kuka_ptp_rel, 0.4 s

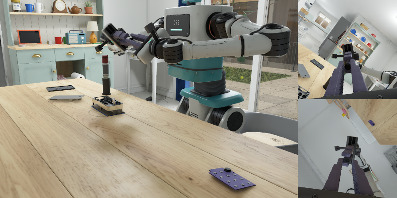R joints 59 40 -61 111 -48 31 -103, 422 81 1062, 0 100 -1, -71 -1 -71, 25. L joints 60 75 -70 111 3 49 -58, 426 125 1064, 12 -99 12, -71 -1 71, 17. Torso joints 288. Base. Camera 849 1120 1112, -43 -86 -26, -90 45 0

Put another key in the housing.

R: PTP_REL {A1 0.25, A2 -0.23, A3 -0.27, A4 -0.01, A5 -0.19, A6 -0.28, A7 0.26}
L: PTP_REL {A1 0.13, A2 -0.33, A3 -0.03, A4 0.03, A5 -0.12, A6 -0.37, A7 0.14}
L: GRIP(11.0)
